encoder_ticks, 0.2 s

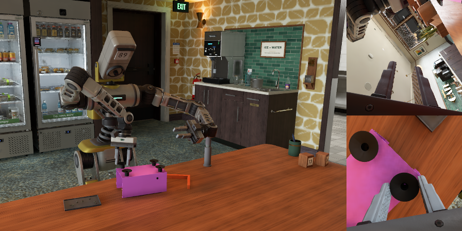R joints 117 8 -130 119 -89 59 146, 351 -65 895, 18 -16 -97, -68 -73 -1, 44. L joints 54 62 -68 89 -6 63 116, 459 167 1034, 6 -100 7, 77 0 -64, 27. Torso joints 409. Base. Camera 1692 -629 1411, -83 52 -20, 53 85 2
3384,2144,574,3402,1036,2715,3707,44,2662,2750,1280,3055,1976,2766,3373,27,409,0,0,2048

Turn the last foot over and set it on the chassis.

3378,2142,570,3400,1028,2712,3712,36,2662,2750,1280,3055,1976,2766,3373,27,409,0,0,2048
